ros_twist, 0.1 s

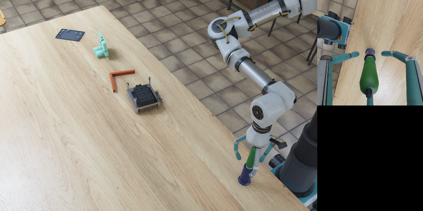R 432 -15 117, -2 4 -100, 98 -19 -3, 76, tips 0 -43 198, 39 22 199, -39 22 199. Base. Camera 1104 377 1141, -39 -58 -72, -84 54 1

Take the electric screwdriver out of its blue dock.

twist: {linear: {x: -0.003, y: 0.002, z: -0.070}, angular: {x: 0.00, y: 0.00, z: 0.00}}
gripper: {position: 0.055}
thumb: {thumb_x: 0.000, thumb_y: 0.041, thumb_z: -0.101}
index: {index_x: -0.038, index_y: -0.024, index_z: -0.117}
middle: {middle_x: 0.039, middle_y: -0.023, middle_z: -0.121}
cmd_vel: {linear: {x: 0.000, y: 0.000}, angular: {z: 0.00}}
